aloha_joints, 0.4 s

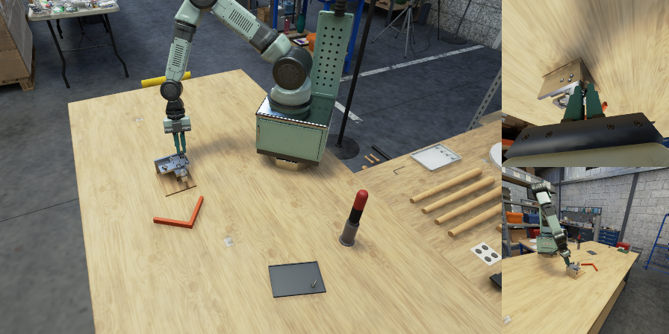R joints 91 51 28 117 -6 21 -97, 214 -382 94, 28 17 -94, -50 86 1, 11. Camera 1030 166 841, -71 -24 -66, -32 95 1
[1.595, 0.886, 0.485, 2.040, -0.105, 0.365, -1.684, 0.11]

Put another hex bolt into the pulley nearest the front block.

[1.592, 0.895, 0.482, 2.038, -0.108, 0.358, -1.685, 0.00]
